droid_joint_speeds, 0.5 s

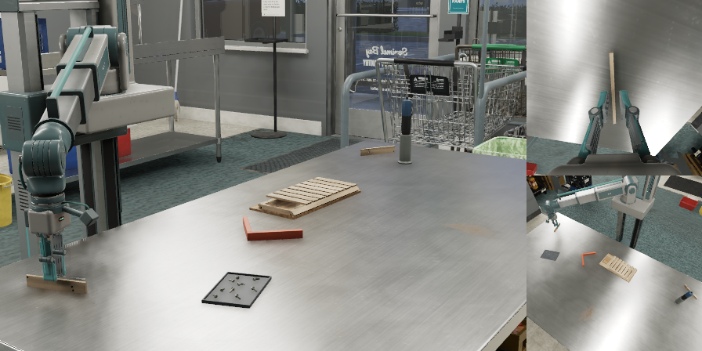R joints 49 79 152 151 0 -79 113, 540 -564 41, 0 0 -100, 31 -95 0, 17. Torso joints 690. Base. Camera 1687 -1411 578, -58 78 -25, 81 59 -1

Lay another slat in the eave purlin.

[0.01, -0.02, 0.008, 0.008, 0.00, 0.02, -0.01, 0.82, 0.000, 0.000, 0.000, 0.000]
